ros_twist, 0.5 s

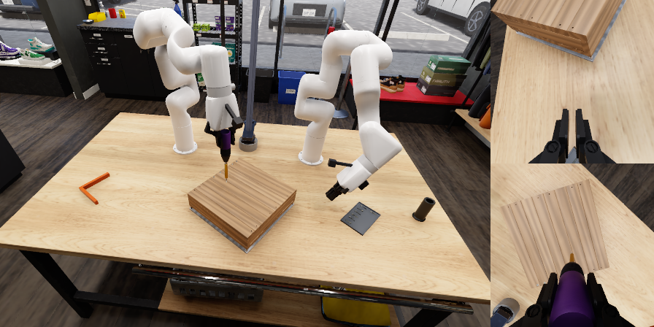R 436 -43 330, 15 12 -98, 64 -77 0, 36. L 419 364 113, 21 -60 -78, -95 7 -31, 8. Camera 1147 87 807, -78 -7 -63, -11 99 3

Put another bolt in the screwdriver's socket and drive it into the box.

right_twist: {linear: {x: -0.012, y: -0.182, z: -0.036}, angular: {x: 0.01, y: 0.00, z: 0.11}}
right_gripper: {position: 0.000}
left_twist: {linear: {x: -0.019, y: 0.224, z: -0.054}, angular: {x: 1.01, y: 0.00, z: -0.42}}
left_gripper: {position: 0.009}
